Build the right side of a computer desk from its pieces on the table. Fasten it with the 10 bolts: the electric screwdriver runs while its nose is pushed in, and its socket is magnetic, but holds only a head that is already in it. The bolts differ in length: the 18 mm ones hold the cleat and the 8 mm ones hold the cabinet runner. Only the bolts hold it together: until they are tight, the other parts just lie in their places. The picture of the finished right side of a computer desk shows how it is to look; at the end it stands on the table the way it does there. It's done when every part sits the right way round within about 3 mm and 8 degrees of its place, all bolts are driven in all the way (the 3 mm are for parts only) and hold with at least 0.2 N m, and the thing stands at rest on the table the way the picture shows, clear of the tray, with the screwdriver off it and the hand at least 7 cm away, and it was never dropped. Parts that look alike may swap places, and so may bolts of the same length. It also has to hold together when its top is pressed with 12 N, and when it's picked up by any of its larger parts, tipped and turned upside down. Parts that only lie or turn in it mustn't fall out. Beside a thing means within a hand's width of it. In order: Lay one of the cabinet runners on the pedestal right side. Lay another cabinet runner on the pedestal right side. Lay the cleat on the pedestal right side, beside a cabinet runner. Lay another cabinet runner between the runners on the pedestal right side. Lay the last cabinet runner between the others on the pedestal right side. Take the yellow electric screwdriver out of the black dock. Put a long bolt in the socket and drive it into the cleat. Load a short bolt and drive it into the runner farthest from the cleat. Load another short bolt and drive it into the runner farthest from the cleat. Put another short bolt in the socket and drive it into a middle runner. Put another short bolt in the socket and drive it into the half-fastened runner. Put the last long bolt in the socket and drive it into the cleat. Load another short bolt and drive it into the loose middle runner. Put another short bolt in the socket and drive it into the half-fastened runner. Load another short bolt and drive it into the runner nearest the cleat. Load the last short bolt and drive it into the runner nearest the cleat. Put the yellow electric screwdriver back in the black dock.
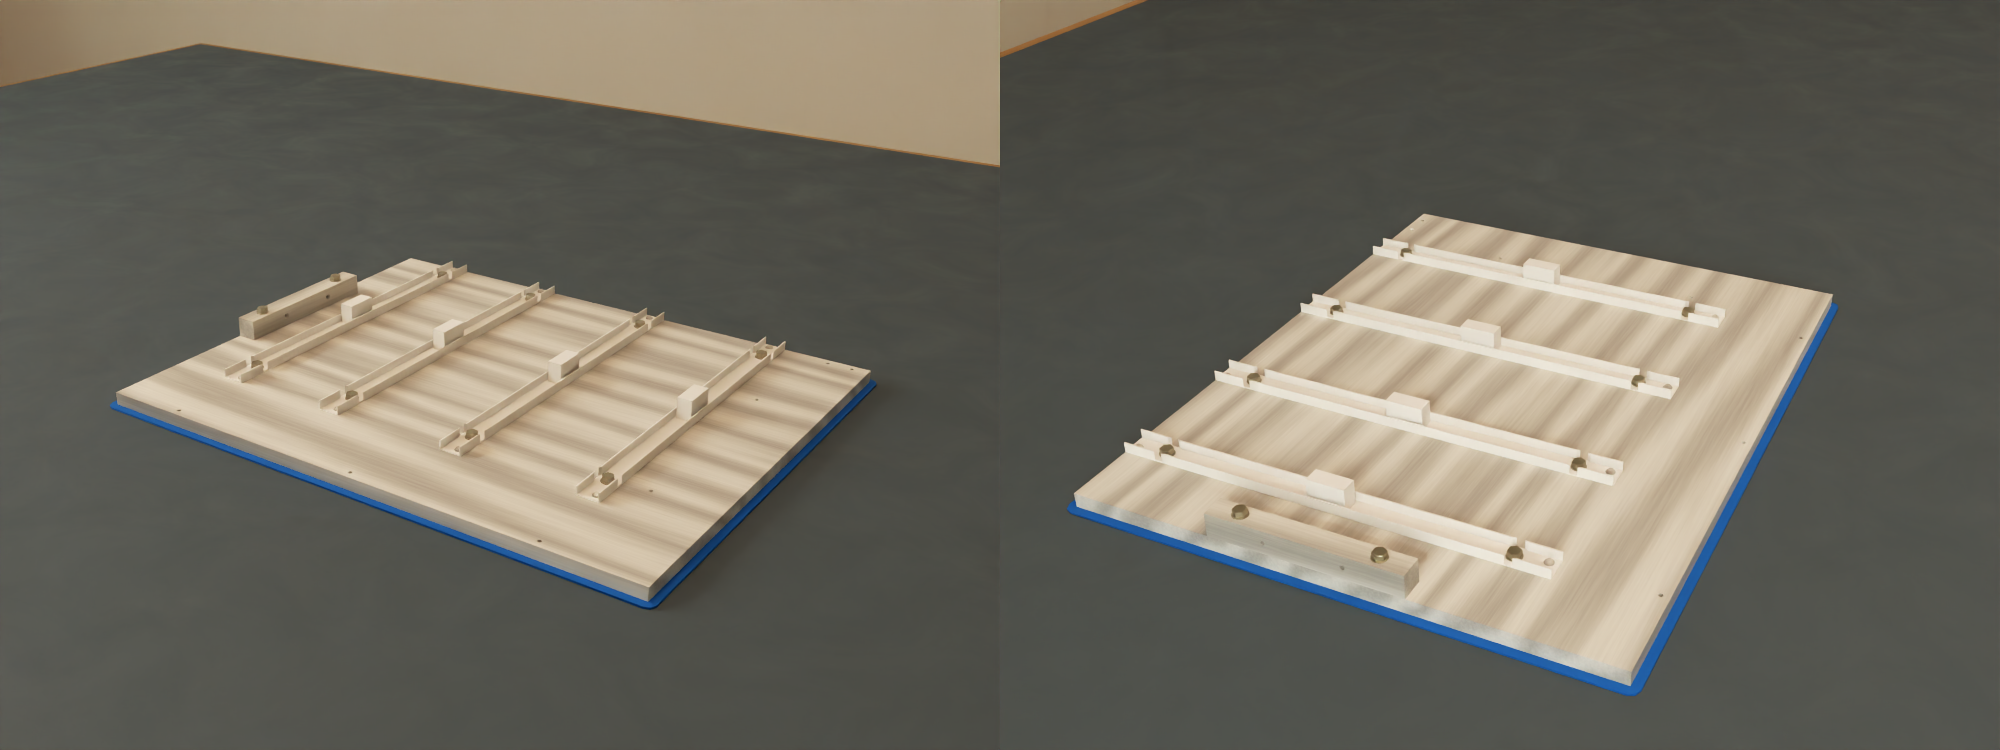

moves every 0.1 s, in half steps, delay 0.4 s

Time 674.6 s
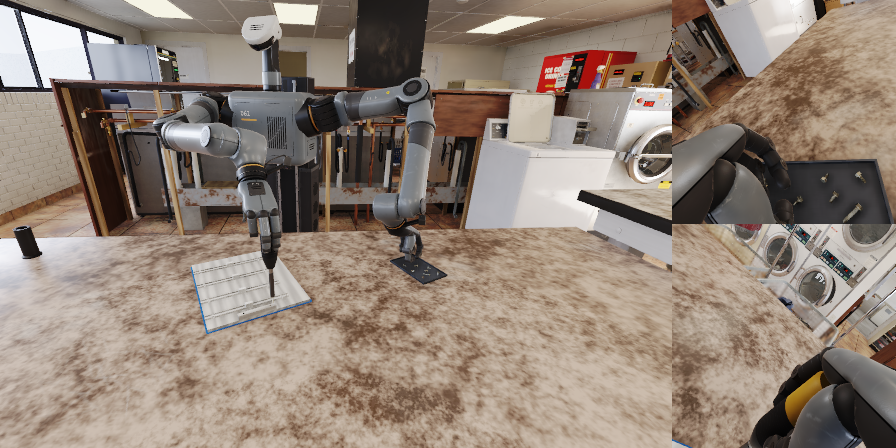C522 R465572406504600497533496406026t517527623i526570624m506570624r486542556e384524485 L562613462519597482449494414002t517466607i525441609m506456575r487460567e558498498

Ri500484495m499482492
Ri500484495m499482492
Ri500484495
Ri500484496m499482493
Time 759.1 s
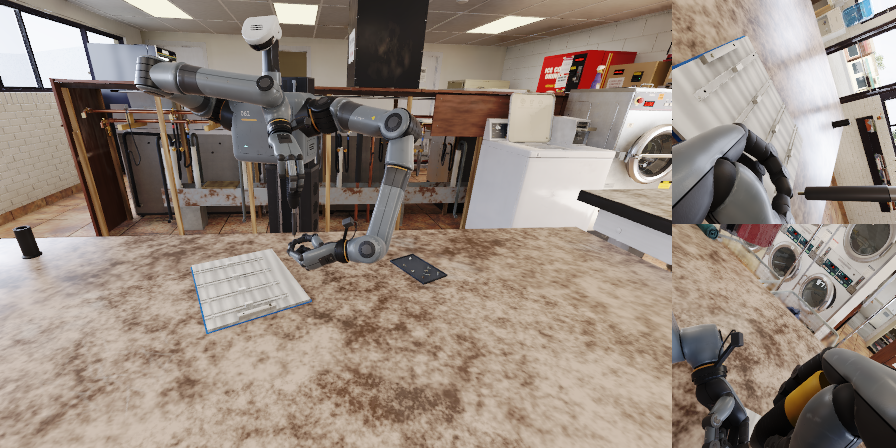C522 R473553451503600496534495406027t516527623i526570625m506571624r486542556e376488488 L473593451434491574568450554000t517460607i524451608m506456570r487459562e545518477

Ri500484496m499483493
Ri500484496m499483493
Ri500484495m499483493
Ri500484495m499483493
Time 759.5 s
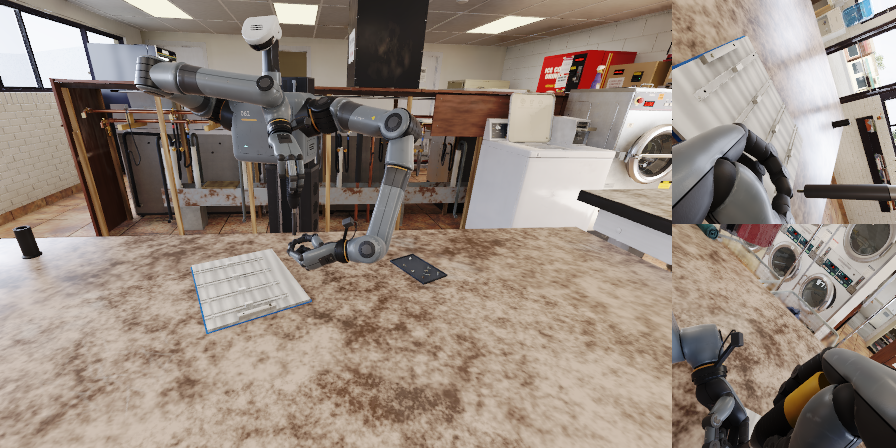C522 R473553451503600496534495406027t516527623i526570624m506570624r486542556e376488488 L473593451434491574568450554000t517460607i524451608m506456570r487459562e545518477

Ri500484495m499483493
Ri500484496m499483493
Ri500484496m499483493
Ri500484495m499483493
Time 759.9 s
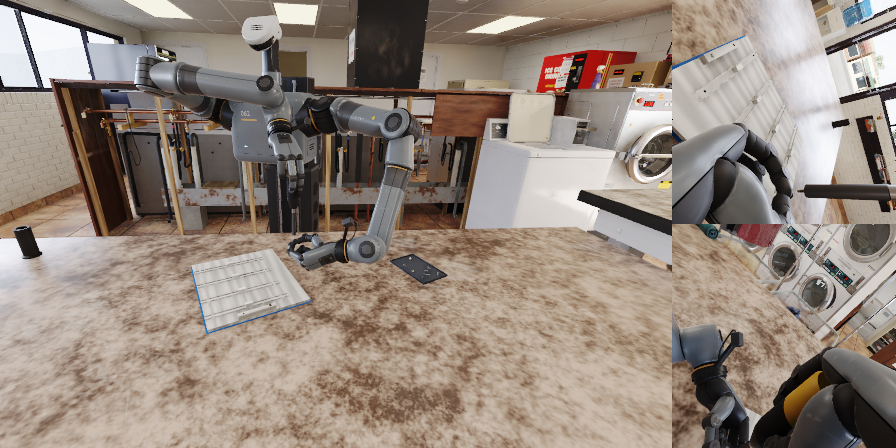C522 R473553451503600496534495406027t517527623i526570624m506570624r486542556e376488488 L473593451434491574568450554000t517460607i524451608m506456570r487459562e545518477

Ri500484495m499483493
Ri500484495m499483493
Ri500484496m499483493
Ri500484496m499483493
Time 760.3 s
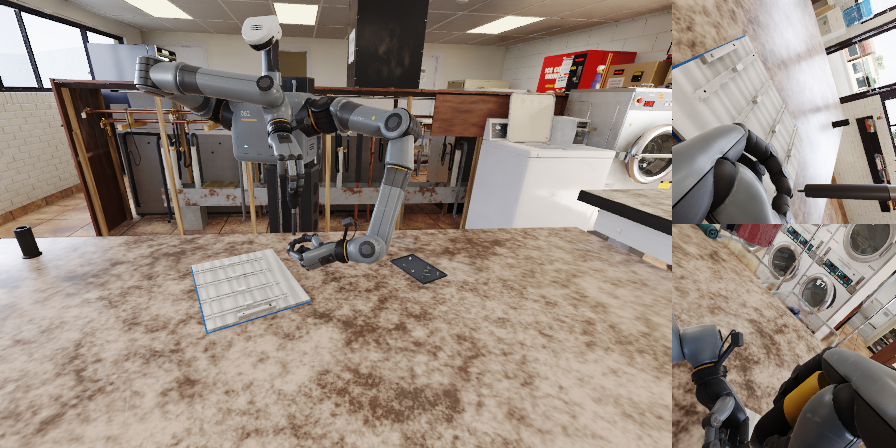C522 R473553451503600496534495406027t517527623i526570624m506570624r486542556e376488488 L473593451434491574568450554000t517460607i524451608m506456570r487459562e545518477

Ri500484496m499483493
Ri500484495m499483493
Ri500484495m499483493
Ri500484495m499483493
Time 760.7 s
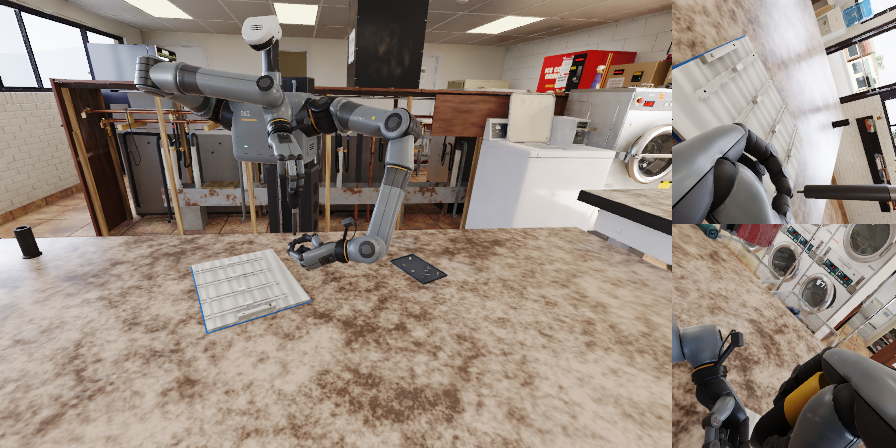C522 R473553451503600496534495406027t517527623i526570624m506570624r486542556e376488488 L473593451434491574568450554000t517460607i524451608m506456570r487459562e545518477

Rt505534486i500484495m499483493
Ri500484496m499483493
Ri500484496m499483493
Ri500484496m499483493
